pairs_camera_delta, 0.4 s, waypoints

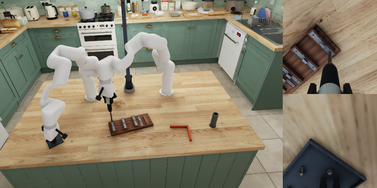R -588 303 1281, -18 76 63, -25 58 -77, 8. L -218 41 1281, 3 81 59, -90 -23 36, 34. Camera 1028, -3 -80 -60

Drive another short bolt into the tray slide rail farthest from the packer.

R: position x=+0 y=+6 z=+5 grip=+1 | L: position x=+1 y=+1 z=+1 rotation rx=+0.1 ry=+0.3 rz=-0.4 grip=-34
